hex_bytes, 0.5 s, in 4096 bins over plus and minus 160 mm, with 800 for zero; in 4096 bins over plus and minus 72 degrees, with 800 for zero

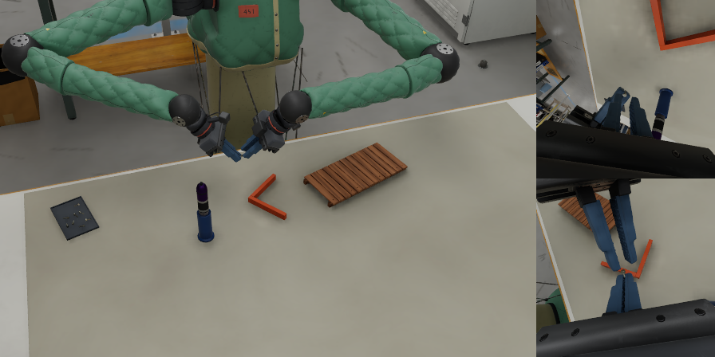R -84 1196 1393, 66 75 -3, -5 1 -100, 2. L -53 1172 1388, -64 77 3, 28 27 -92, 14. Base. Camera 1357, 0 68 74, 100 -1 0

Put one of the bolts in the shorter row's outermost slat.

800800800800800800FFF7F47E78B3800800800DF0800800800
